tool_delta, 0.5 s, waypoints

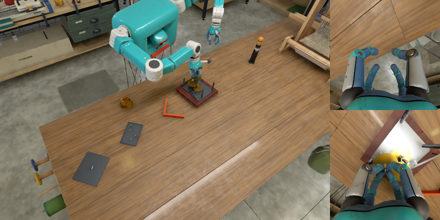R 212 966 1051, 21 98 -1, -79 16 -59, 10, tips 0 -11 123, 12 0 123, 0 12 123, -11 0 123. L 351 920 1355, 1 100 0, -66 1 -75, 44, tips 0 28 123, 29 0 123, 0 -29 123, -29 0 123. Base. Camera 1845, 0 79 62, 100 0 0

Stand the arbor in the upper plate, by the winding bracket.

R499501504500500500490t501515491i478504486m504477484r519504488 L500500500500500500499t500500500i500500500m500500500r500500500 B500500500
